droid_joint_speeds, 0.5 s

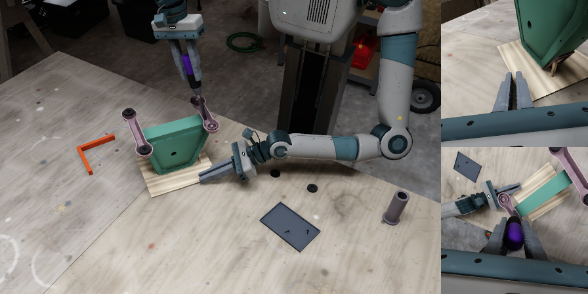R joints 96 46 -85 117 -76 84 -117, 515 -157 337, -2 22 -97, 16 -96 -22, 33. L joints 23 22 -58 101 -160 33 12, 583 -80 22, 56 -69 -46, -78 -63 0, 8. Torso joints 755. Base. Camera 1266 412 976, -61 -38 -70, -54 84 0

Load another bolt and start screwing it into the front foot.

[0.09, -0.20, -0.06, 0.02, -0.06, 0.12, 0.22, 0.82, 0.00, 0.00, 0.00, 0.00, 0.00, 0.00, 0.00, 0.93, 0.000, 0.000, 0.000, 0.000]
